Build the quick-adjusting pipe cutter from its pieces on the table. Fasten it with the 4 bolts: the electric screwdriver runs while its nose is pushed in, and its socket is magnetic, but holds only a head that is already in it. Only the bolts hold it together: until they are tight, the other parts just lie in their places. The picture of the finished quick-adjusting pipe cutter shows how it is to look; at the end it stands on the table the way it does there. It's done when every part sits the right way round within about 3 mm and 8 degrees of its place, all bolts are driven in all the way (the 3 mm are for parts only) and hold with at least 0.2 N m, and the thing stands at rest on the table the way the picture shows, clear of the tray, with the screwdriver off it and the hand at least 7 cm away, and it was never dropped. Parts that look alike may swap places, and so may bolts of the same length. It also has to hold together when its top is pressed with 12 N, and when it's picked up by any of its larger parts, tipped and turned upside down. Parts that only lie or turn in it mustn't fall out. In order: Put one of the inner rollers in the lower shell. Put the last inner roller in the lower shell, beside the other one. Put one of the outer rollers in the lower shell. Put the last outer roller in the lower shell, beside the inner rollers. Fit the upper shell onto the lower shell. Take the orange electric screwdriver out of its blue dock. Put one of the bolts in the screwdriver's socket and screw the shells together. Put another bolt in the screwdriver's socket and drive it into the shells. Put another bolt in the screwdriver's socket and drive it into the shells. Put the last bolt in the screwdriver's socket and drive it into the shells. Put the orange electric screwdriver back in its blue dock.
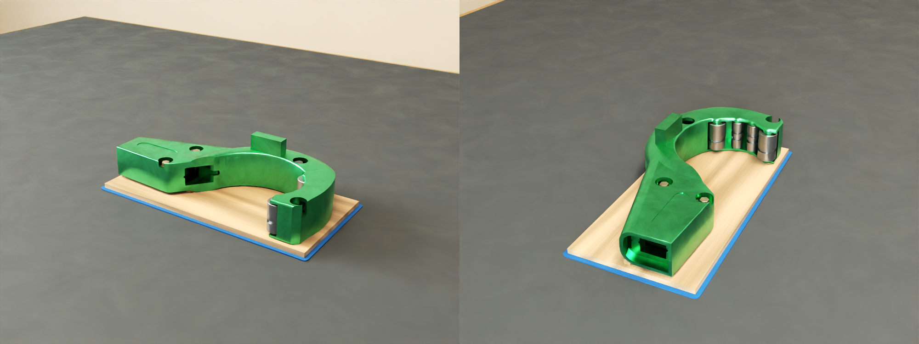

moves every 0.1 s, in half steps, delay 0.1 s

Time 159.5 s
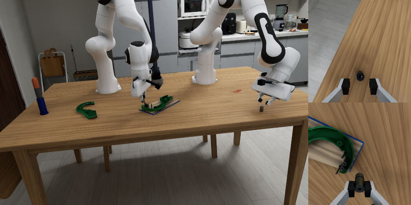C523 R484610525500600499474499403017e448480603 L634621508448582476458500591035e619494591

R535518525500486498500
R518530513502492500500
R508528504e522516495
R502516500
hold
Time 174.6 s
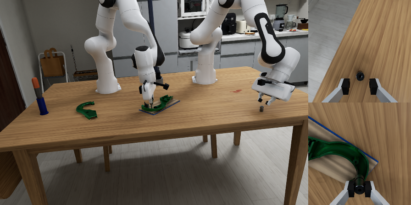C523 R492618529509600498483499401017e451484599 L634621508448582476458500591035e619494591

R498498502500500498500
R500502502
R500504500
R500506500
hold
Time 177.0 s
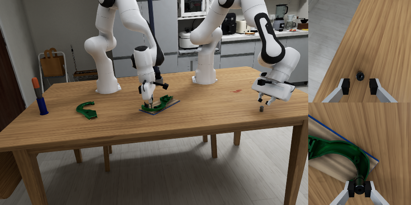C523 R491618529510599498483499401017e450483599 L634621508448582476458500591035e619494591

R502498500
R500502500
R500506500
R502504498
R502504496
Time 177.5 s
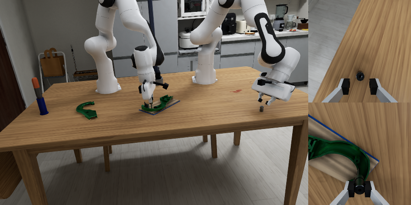C523 R491618529510599498483499401017e450483599 L634621508448582476458500591035e619494591

R500506496
hold
R498508498
R498510496
R498512496
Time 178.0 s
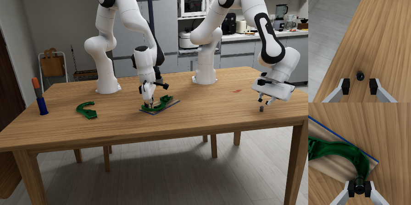C523 R492618529510599498483500401017e450484599 L634621508448582476458500591035e619494591

R500500500500500500507
R498500500
hold
hold
hold
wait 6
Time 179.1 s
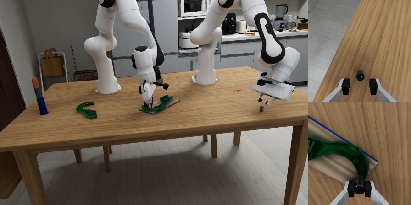C523 R491618529510599498483500401017e450484599 L634621508448582476458500591035e619494591

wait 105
R500500500498500500490
R500498500
R500496500
R500492500500500498500
R500492502498500496500
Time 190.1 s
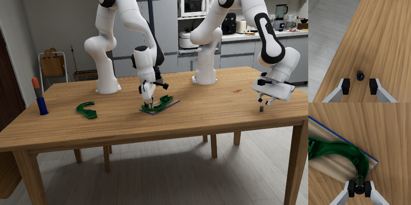C523 R491617529510599498484499401017e450483599 L634621508448582476458500591035e619494591

R500496504496500492500
R500500506496498490500
R500500504
R500498504500500496500
hold
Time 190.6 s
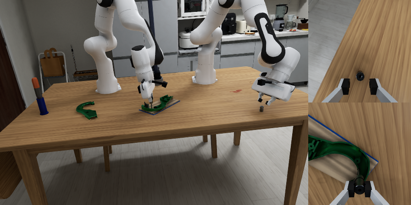C523 R491616530516599495484498401017e447482598 L634621508448582476458500591035e619494591

R500500500
hold
hold
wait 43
R500502500
R500506500
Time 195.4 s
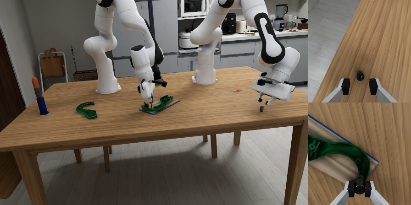C523 R491616530517598496484498401017e447482598 L634621508448582476458500591035e619494591

hold
R500504500498500498500
R498502498
R498504498500500500500
R500504498
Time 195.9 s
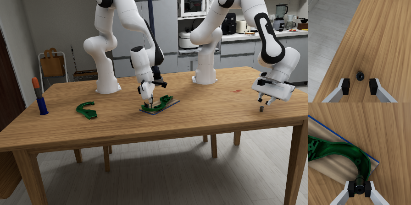C523 R491618530518598495484498401017e448483597 L634621508448582476458500591035e619494591

R502506500
R500508500
R500512500
R500516500
R500500500
hold
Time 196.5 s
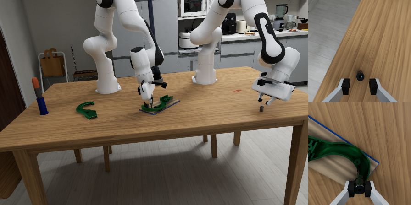C523 R491618530518598495484498401017e448483597 L634621508448582476458500591035e619494591

hold
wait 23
R500498500
R502494500
hold
hold
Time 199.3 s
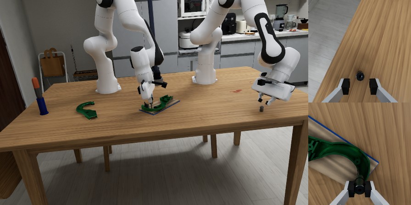C523 R491617530518598495484498401017e448483597 L634621508448582476458500591035e619494591

R500502502
R500504502
R500504500
R500504500
R500504500
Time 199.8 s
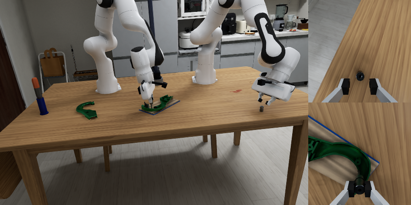C523 R491618530518598495484498401017e448483597 L634621508448582476458500591035e619494591

R500504500
R502506500
R502508500
hold
R500510500500500498507
R500514500
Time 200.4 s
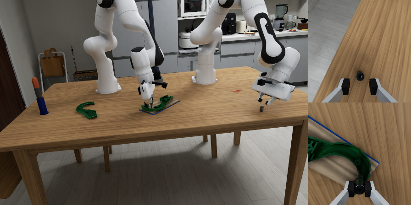C523 R492618530518598495484498401017e448483597 L634621508448582476458500591035e619494591

R500516500500500500500
R498500500
hold
R500490500
hold
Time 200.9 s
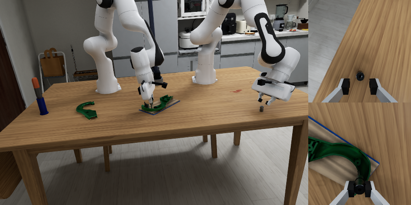C523 R492618530518598495484498401017e448483597 L634621508448582476458500591035e619494591

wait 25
R498498500500500500490
hold
R498502500
R498504500
R498506500
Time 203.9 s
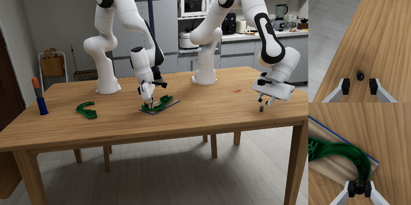C523 R491618530518598495484498401017e448483597 L634621508448582476458500591035e619494591

R500506502
R500508502500500500507
R500508500
R500506500
R500506500
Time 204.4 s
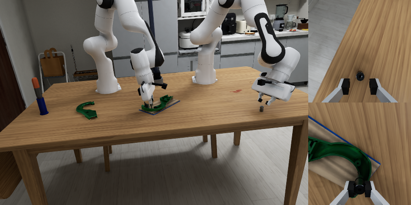C523 R491620530518598495484498401017e448484595 L634621508448582476458500591035e619494591

R500510500
R500512500
R500510500
R500510500
R500510502
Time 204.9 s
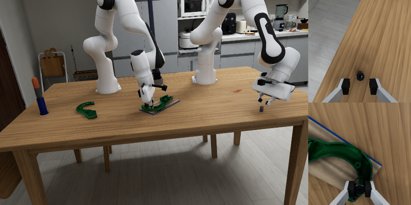C523 R491622530518598495484498401017e449486594 L634621508448582476458500591035e619494591

R500512502
R500514502500500502500
R500512502
R500506502500500500514
R500504502500500500507
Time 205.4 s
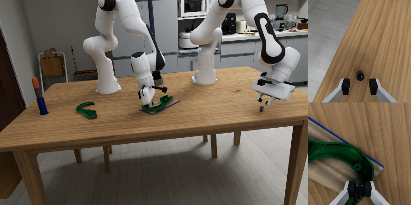C523 R491625530518598495484498401017e450487593 L634621508448582476458500591035e619494591

hold
hold
R502498498
hold
hold
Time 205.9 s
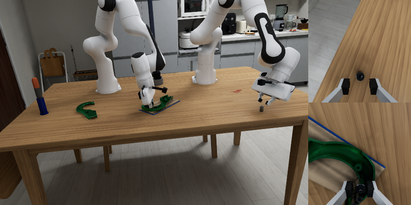C523 R492625530518598495484498401024e451487593 L634621508448582476458500591035e619494591

hold
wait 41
L498504500
L496510502
L494518502
L496522500
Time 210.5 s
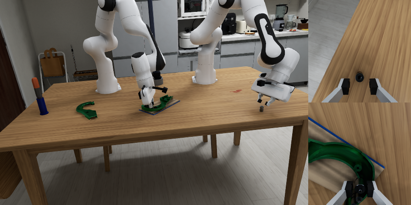C523 R492625530518598495484498401024e451487593 L633623508448582476458500591035e620495591

L498520498
L500516498
L500510500
L500506500
L502504500
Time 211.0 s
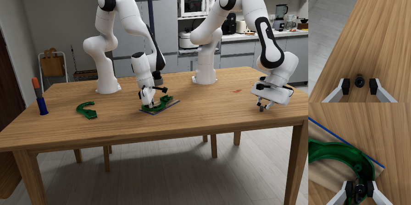C523 R492625530518598495484498401024e451487593 L633626507448582476458500591035e621498589

L502504502
hold
L500502500
L500502500500500500465
hold
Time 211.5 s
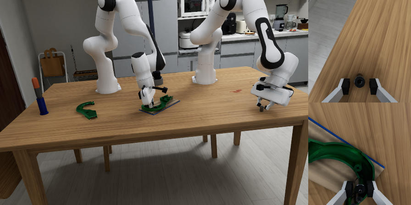C523 R492625530518598495484498401024e451487593 L633627508448582476458500591035e621498589

hold
hold
L500500500
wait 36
L500498500
R500492500 L500492500
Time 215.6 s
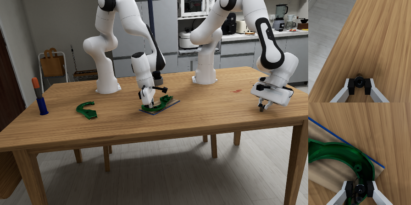C523 R492625530518598495484498401024e451487593 L633627508448582476458500591017e621498589

R498480498 L500480500
R498460498 L498460500
R492446500500502500510 L498440500502500496500
R466448493500508502500 L500418496504496490500
R432462484502516504500 L502406494509494484500
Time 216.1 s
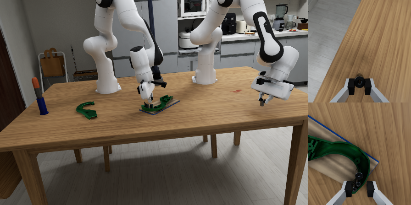C523 R490616530518598494483497402032e447483597 L633617508450583476457500590017e619493592

R409478477502522504500 L502400494513492478500
R401488477502524504500 L502402496515490474500
R399494477504526504500 L502414498515490470500
R399494477504526504500 L502434500517490469500
R401496483502526504500e476490501 L500456500519488469500
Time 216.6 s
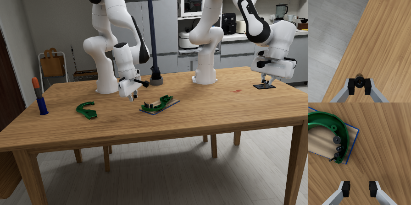C523 R463611523513599493460499408034e435476599 L634591507473595484448500585017e605479605

R400496489502526504500 L500470500521488469500
R400496495502526504500 L500482500521488469500
R396496499504528506500 L500490500521488471500
R398496505504528506500 L500496500523488471500
R398496511504528504500 L502500502523490471500
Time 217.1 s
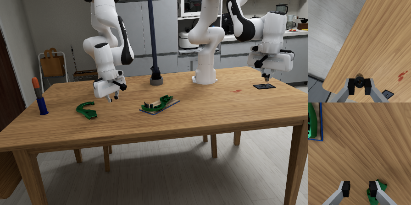C523 R435610523507600493439499421034e427474600 L634587507501600501438500578017e599478605

R399496517504528504500 L500502500523490471500
R403496523504528504500 L502506500525488473500
R405498533504528504500 L500510498525488473500
R405498541504528504500 L502516498525488473500
R406496549506530502500 L500520498527488475500
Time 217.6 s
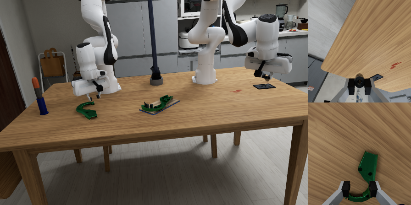C523 R409609530502600495420499440034e415471605 L634588507524594524430500571017e595482597

R410496551506530502500 L500526500527488475500
R416498547504526502500 L500538500527490475500
R427504542504524502500 L498550500529490477500
R445516530504518502500 L498572504529488479500
R465528519504510502500 L500592506527488479500
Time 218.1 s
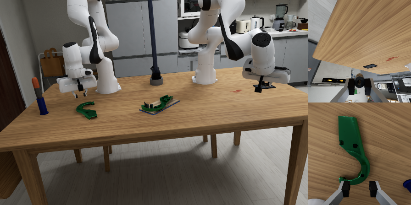C523 R390609541501600498409500459034e403469611 L634598507538580547423499563017e592492585

R482530507502504502500 L500596506523492483500
R494524502e554512454 L498586502518494487500
R500514500 L498566498512496490500
L498558498510498492500
L498548498504498496500
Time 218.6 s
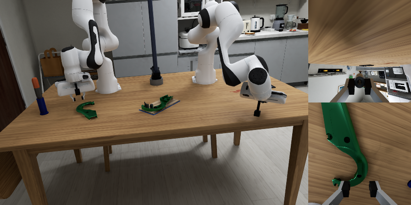C523 R387614543500600499408500462034e412471603 L634621508544564563418500558017e589516570

R500502498500500500500 L498546500502498498500
L500534500
R500500500 L500524502
L502512500
L500508498
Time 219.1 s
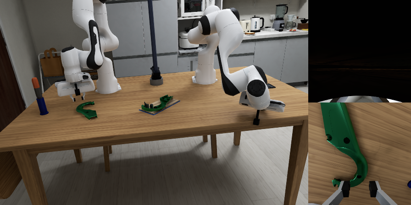C523 R387615543500600499408500462034e412471602 L634629508544563564418500557017e589523567

L500504498
L500502498
hold
L500502500500500500514
hold
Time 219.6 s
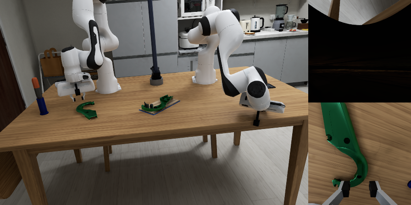C523 R387615543500600499408500462034e412471602 L634629508544563564418500557017e589523567

hold
hold
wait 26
L500492500
L500480500500500500504
L502466500498500502500
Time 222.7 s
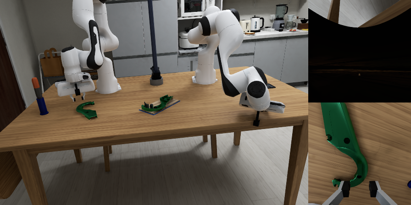C523 R387615543500600499408500462034e412471602 L634629508544563564418500557031e589522568

L502458500492500506500
L504466500484500511500
L502482502475500517500
L502492506471500521500
L502492504467500523500
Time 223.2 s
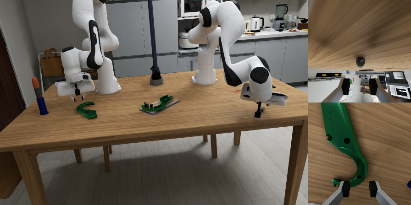C523 R387615543500600499408500462034e412471602 L634621508539573556418500557035e591511572

L502492504467500523500e519444537
L502494504467500523500
L502494502467500523500
L504492502467498523500
L502492502469498523500
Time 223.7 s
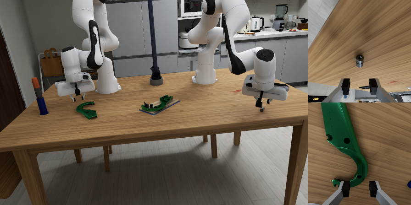C523 R387615543500600499408500462034e412471602 L635619509520593529418500557035e598495584

L502490502469500523500
L502492502467500523500
L500492502467500523500
L500492502469500523500
L502492502469500523500
